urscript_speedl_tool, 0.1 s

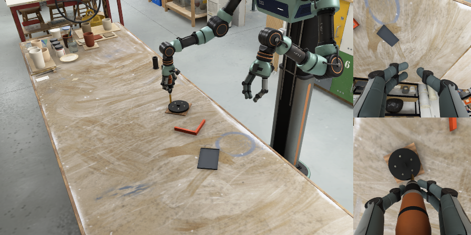R -97 956 1698, 0 100 0, -62 -1 -78, 22, tips 0 -21 146, 12 18 146, -12 19 146. L 259 702 1138, -27 93 -25, 61 -4 -79, 17, tips 0 18 146, 12 -16 146, -12 -16 146. Base. Camera 1108, -3 57 82, 100 6 0

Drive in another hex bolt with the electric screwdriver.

speedl(in_tool([0.015, 0.000, 0.010, 0.00, 0.00, 0.00]), a=5) # right
rq_move(240) # right
set_thumb([0.000, 0.000, 0.000]) # right
set_index([0.000, 0.000, 0.000]) # right
set_middle([0.000, 0.000, 0.000]) # right
speedl(in_tool([0.000, 0.000, 0.000, 0.00, 0.00, 0.00]), a=5) # left
rq_move(220) # left
set_thumb([0.000, 0.000, 0.000]) # left
set_index([0.000, 0.000, 0.000]) # left
set_middle([0.000, 0.000, 0.000]) # left
set_base([0.000, 0.000, 0.00])
